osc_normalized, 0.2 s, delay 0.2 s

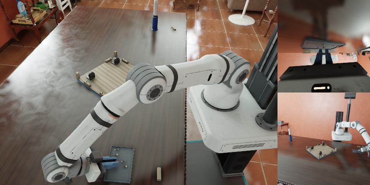R 535 222 33, -75 -32 -58, 39 -92 0, 10. Base. Camera 486 645 776, -7 -73 -68, -99 10 0

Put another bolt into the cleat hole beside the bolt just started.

[-0.023, -0.013, -0.004, 0.000, 0.000, 0.000, 0.64, 0.000, 0.000, 0.000]
